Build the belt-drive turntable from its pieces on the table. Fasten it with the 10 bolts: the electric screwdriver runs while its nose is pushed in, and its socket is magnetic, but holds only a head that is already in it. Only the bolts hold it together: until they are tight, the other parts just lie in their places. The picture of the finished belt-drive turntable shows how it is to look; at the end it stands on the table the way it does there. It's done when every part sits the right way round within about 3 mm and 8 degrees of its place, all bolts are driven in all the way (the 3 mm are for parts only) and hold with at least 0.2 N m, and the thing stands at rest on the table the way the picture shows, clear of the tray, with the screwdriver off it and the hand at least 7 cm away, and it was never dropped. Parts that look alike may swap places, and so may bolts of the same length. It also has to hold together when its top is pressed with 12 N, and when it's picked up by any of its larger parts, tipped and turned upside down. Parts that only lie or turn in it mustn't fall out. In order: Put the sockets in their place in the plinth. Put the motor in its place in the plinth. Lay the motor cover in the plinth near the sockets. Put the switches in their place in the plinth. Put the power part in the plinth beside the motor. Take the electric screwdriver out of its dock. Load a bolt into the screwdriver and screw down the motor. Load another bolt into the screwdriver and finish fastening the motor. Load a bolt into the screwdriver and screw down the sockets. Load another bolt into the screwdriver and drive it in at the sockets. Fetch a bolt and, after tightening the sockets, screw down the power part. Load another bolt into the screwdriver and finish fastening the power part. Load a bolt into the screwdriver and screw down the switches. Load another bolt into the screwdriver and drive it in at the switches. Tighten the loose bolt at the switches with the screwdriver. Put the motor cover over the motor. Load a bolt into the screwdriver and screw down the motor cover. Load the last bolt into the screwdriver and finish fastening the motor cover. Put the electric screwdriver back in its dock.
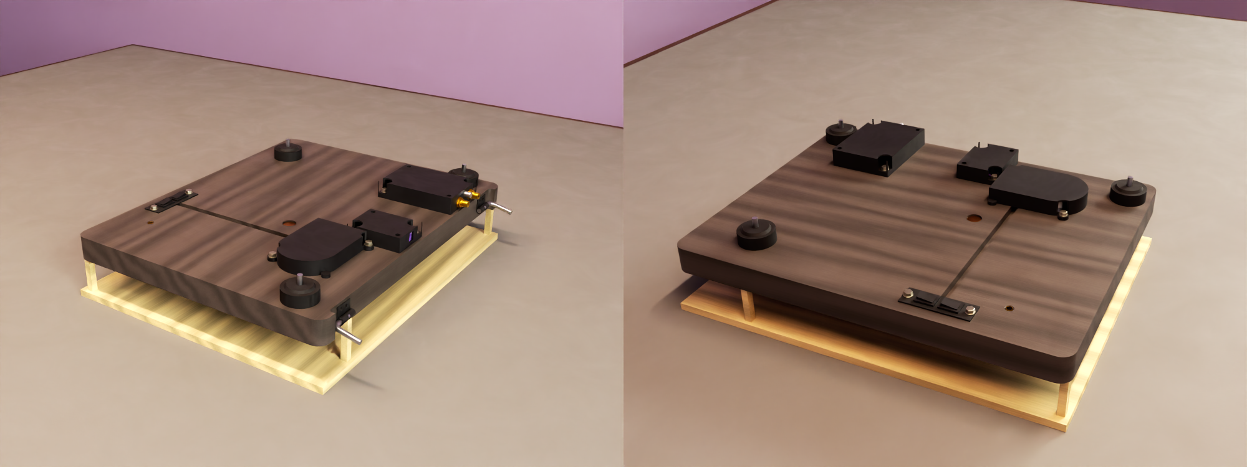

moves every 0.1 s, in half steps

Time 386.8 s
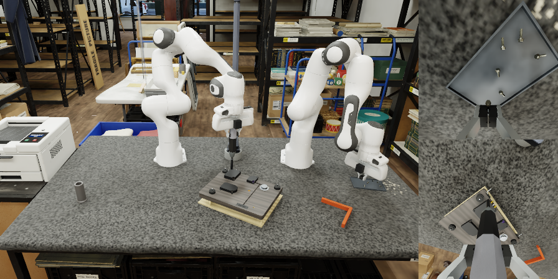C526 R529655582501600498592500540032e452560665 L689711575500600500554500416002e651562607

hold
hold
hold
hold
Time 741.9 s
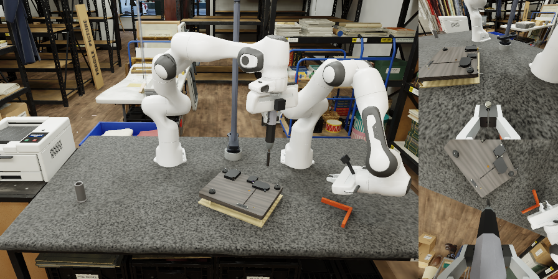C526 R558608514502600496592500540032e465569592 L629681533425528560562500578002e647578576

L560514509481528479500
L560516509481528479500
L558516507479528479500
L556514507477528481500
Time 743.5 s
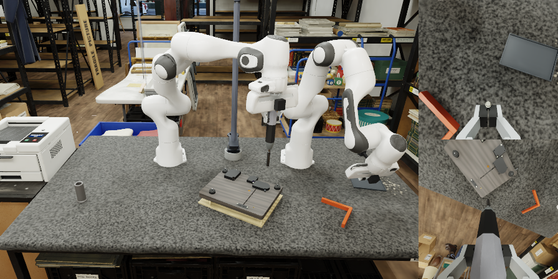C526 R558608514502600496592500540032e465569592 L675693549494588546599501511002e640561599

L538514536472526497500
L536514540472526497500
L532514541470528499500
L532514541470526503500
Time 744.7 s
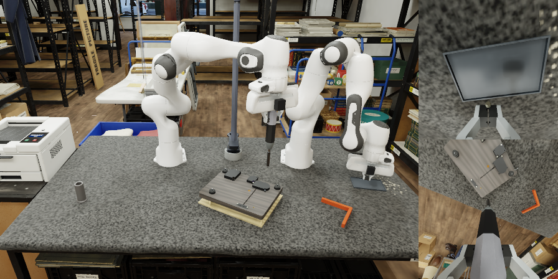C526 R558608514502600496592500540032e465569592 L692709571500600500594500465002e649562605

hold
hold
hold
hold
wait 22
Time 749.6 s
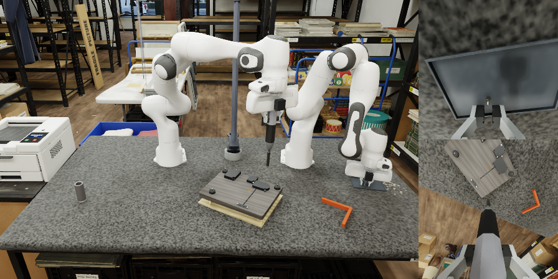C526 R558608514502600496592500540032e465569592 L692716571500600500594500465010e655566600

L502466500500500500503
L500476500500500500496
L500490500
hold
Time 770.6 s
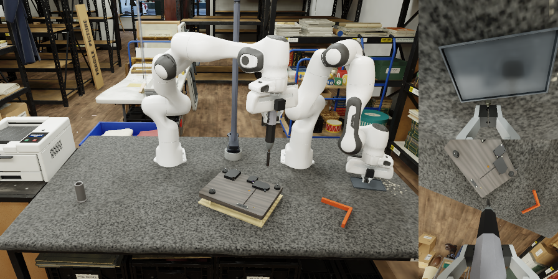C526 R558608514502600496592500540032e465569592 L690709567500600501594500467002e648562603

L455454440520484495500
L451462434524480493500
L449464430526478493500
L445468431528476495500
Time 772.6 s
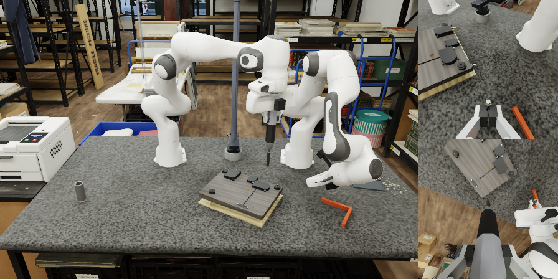C526 R558608514502600496592500540032e465569592 L611679529457556571585499552002e627570581

L409486478523472519500
L411484476521472519500
L409484476521472519500
L409482474521472521500
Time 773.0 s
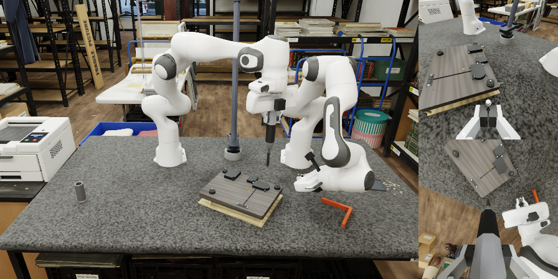C526 R558608514502600496592500540032e465569592 L592676525438538568574499567002e626575575

L409480472519472523500
L408478470517472523500
L408480470517472523500
L413482474513476519500
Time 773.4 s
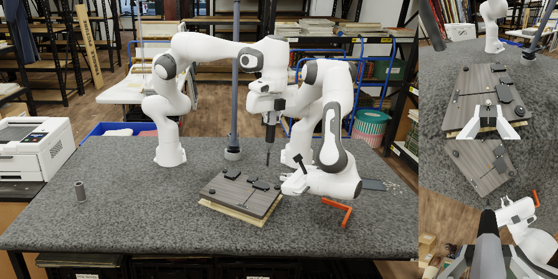C526 R558608514502600496592500540032e465569592 L572671519422519560561500580002e625578572

L421482476509480516500
L437484479504486510500
L455494484
L475498489500494502500
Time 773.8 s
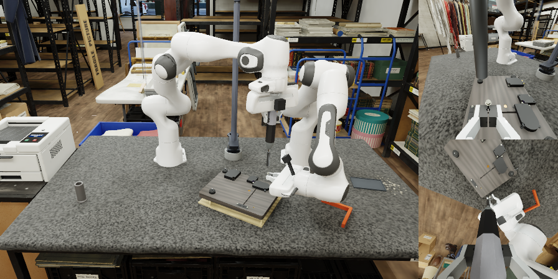C526 R558608514502600496592500540032e465569592 L559668515416510553553500585002e622580570

hold
L500500498500498500500
R500496500
hold
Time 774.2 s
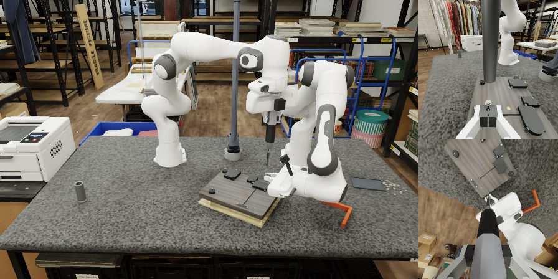C526 R558608514502600496592500540032e465569592 L557668515415509552552500585002e622580570

hold
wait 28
R500504500
R498514500
R496522500e490500496
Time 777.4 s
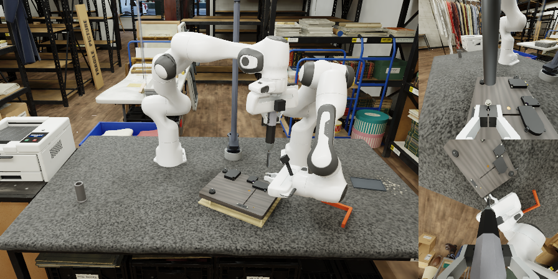C526 R558610514502600496592500540032e465569592 L557668515415509552552500585002e622580570

R498520500
R500516500
R502512500
R500510498
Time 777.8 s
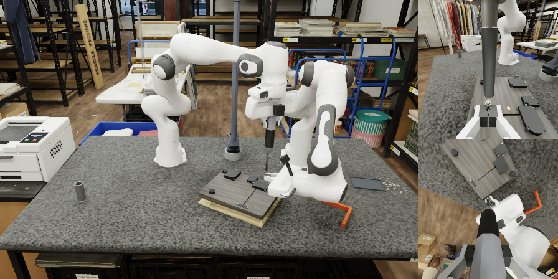C526 R558614514502600496592500540032e463569591 L557668515415509552552500585002e622580570

R500510498
R500508500
R500506500
R500504500
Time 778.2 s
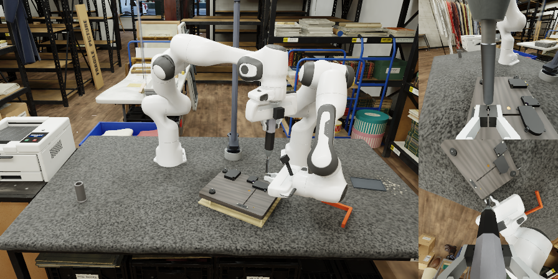C526 R558616514502600496592500540032e463569591 L557668515415509552552500585002e622580570

R498506500
R498508502
R500512502
R500514502
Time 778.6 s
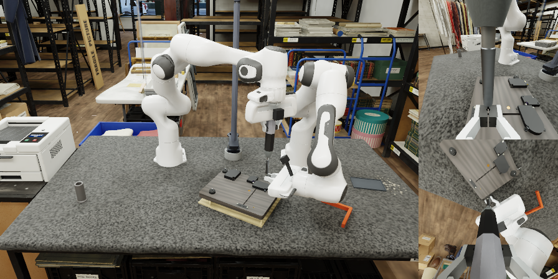C526 R558617514502600496592500540032e463568592 L558668515415510552552500585002e622580570

R500516500
R500514500
hold
hold
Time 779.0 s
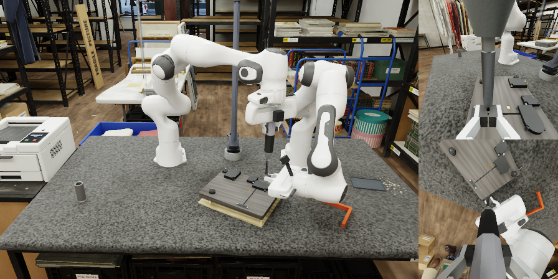C526 R558619514501600496592500540032e463569591 L558668514415510552552500585002e622580570

R500510500 L500494500500500502504
R500502500 L500496500
R500494500
R500492500
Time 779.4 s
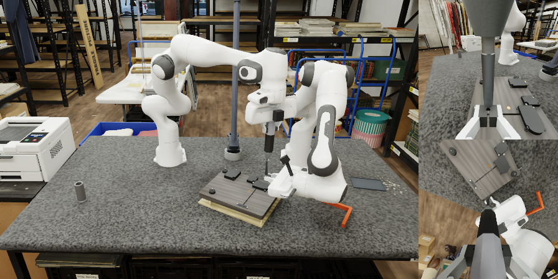C526 R558618514502600496592500540032e463569591 L557668514415509552552500585002e622580570

hold
hold
hold
hold
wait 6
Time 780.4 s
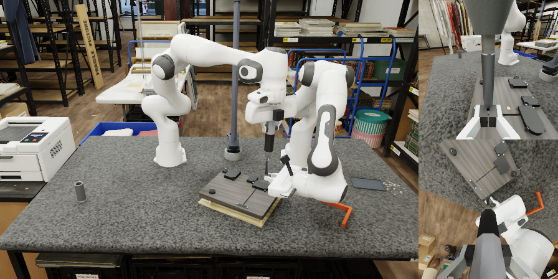C526 R558618514502600496592500540032e463569592 L558668514415509552552500585002e622580570

hold
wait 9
L500500500500500500514
L500500500500500500512
hold
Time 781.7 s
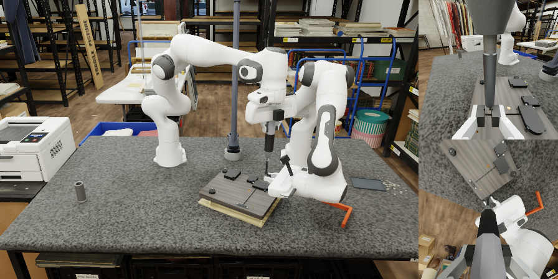C526 R558618515502600496592499540032e463569591 L557668514415509552552500585015e622580570

R500498498
hold
hold
R500490500
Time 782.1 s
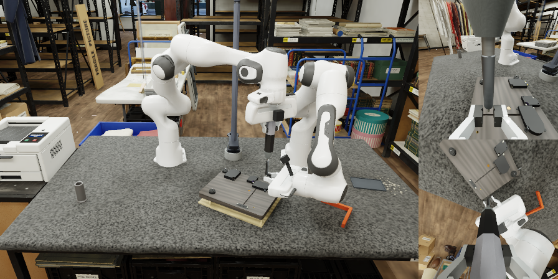C526 R558618514502600496592500540032e463569591 L557668514415509552552500585014e622580570

R500476500
R503470514 L508498498
R510476544 L528494491500500498500
R515492569 L551488486496504494500
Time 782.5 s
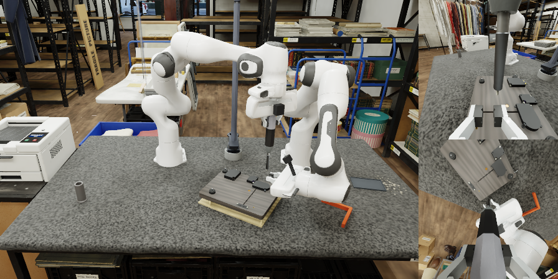C526 R559614520502600496592499540032e463567594 L561667513415510552552500585014e623580570

R520510581 L569482487489508486500
R518534579 L578478492485514479500
R517554573 L578480494483518473500
R511570558 L574482499479520471500
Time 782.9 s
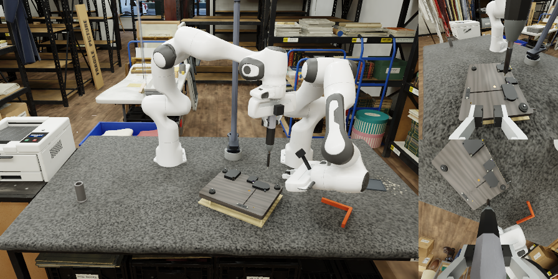C526 R563622536502600496592500540032e462562604 L577663512424529558561500579014e626576574

R506582538 L572484501477518473500
R503584520 L570484501477518473500
R500582508 L570486503477520473500
R500570502e499512472 L570484505475520475500
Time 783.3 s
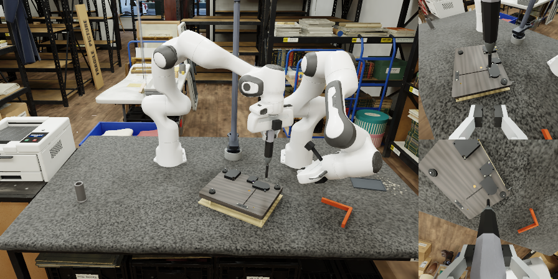C526 R563640540502600496592500540032e462562604 L592659512439552560571501571014e626571580

R500550500 L572482505475520475500
R500528498 L572482503475520475500
L572480503473520477500
R500500500 L574480502473518477500
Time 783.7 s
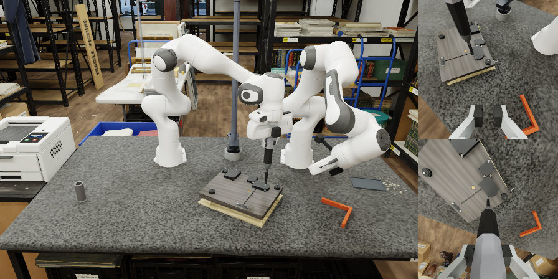C526 R563646540502600496592500540032e462563600 L608655513457571555580501561014e626565588

L572480501471518479500
R500498500 L568482501471520479500
L566480503469520481500
L566478503469518481500
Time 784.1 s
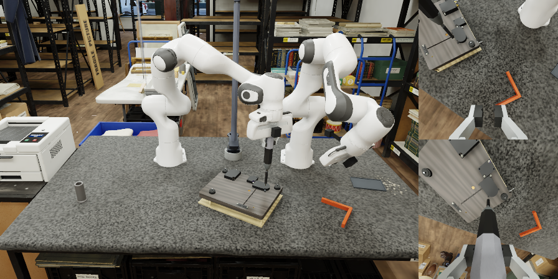C526 R563646540502600496592500540032e462563600 L622651513474586543587501549014e627560599

L570476501469518481500
L570478499469518483500
L570478501467518486500
L570480505467518486500
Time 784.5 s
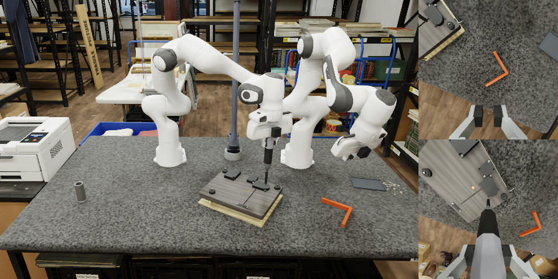C526 R563646540502600496592500540032e462563600 L637646513489596525593501537014e627556611

L572478505467518486500
L572478503467518488500
L572474503470516491500
L564476503476512493500
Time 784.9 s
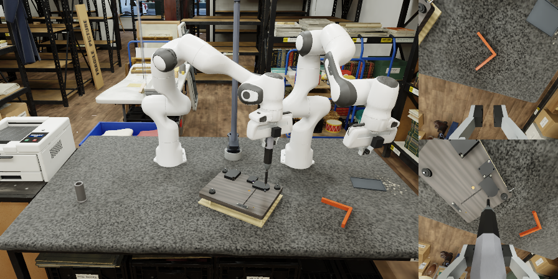C526 R563646540502600496592500540032e462563600 L652641514498600504597501526014e628554623

L550482502486508495500
L530490501494504498500
hold
hold
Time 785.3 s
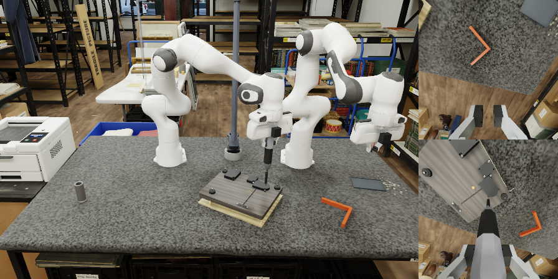C526 R563646540502600496592500540032e462563600 L657639515499600500597501523014e628554626

L500500500
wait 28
R500498500
R500506502
R500516504
R498522506
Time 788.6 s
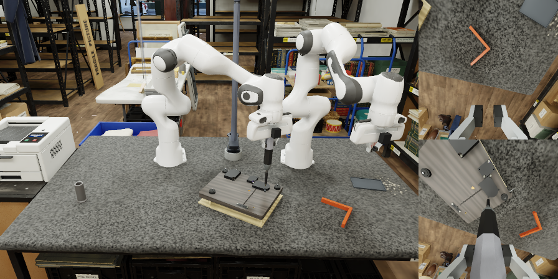C526 R563647540502600496592500540032e462564600 L657639515499600500597501523014e628554626

R500518504
R500514500
R500510498
R498506498
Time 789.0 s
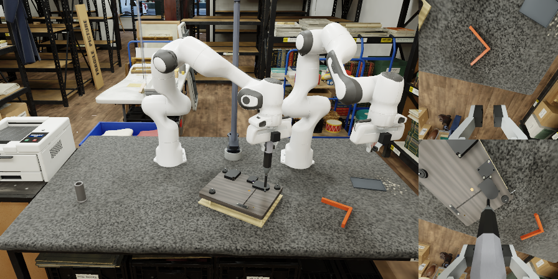C526 R563651540502600496592500540032e463564599 L657639515499600500597501523014e628554626

R500504498
R500504498
R500504500
R500504500
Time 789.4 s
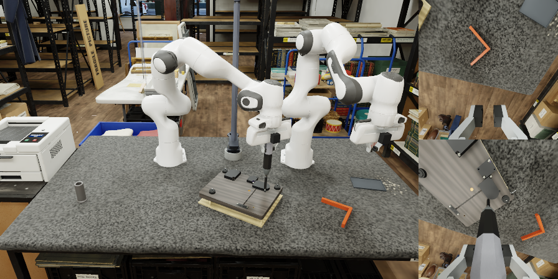C526 R563653540502600496592500540032e463565598 L657639515499600500597501523014e628554626

hold
R500502500
hold
R500500500
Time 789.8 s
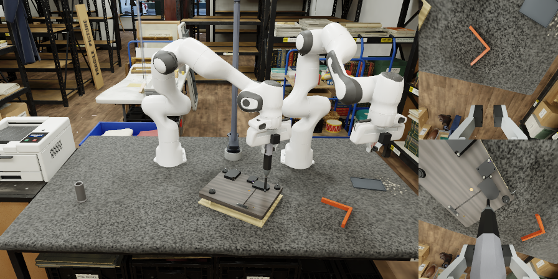C526 R563654540502600496592500540032e463565598 L657639515499600500597501523014e628554626

R500500500
R500502500
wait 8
R500498500
R500494500
hold
hold
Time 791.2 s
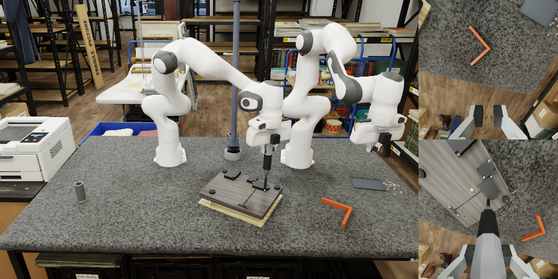C526 R563654540502600496592500540032e463565598 L657639515499600500597501523014e628554626

R502496500
R502498500
hold
R500498502
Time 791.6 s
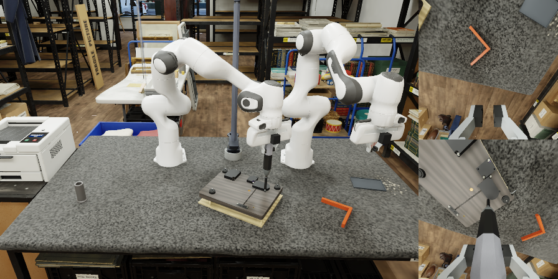C526 R563654540502600496592500540032e463565598 L657639515499600500597501523014e628554626

R500498502
R500500500
R500502500
hold
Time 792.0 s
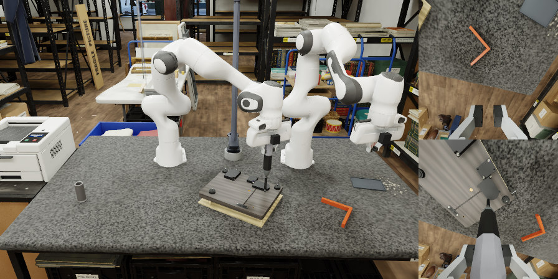C526 R563654540502600496592500540032e463565598 L657639515499600500597501523014e628554626

hold
R500498500
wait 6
R498498500
R498500498
R498502498
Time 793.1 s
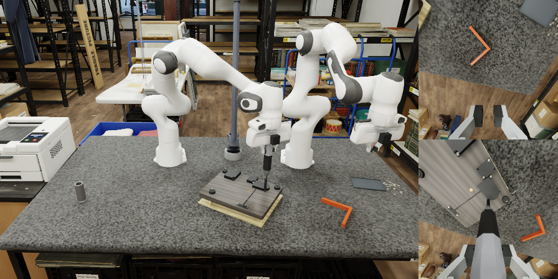C526 R563655540502600496592500540032e463565598 L657639515499600500597501523014e628554626

R500502498
R500502500
hold
R500500502
